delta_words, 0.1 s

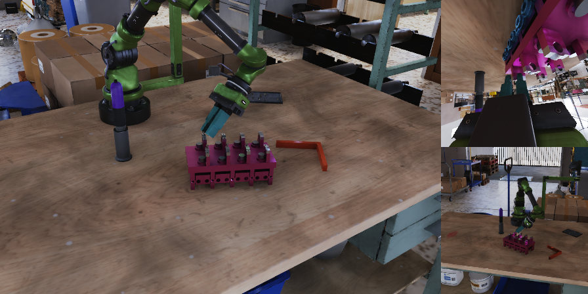R -18 518 1001, -53 74 -42, 61 -1 -79, 12. Camera 631, 1 49 87, 100 -2 0

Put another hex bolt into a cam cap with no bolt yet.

R up 16
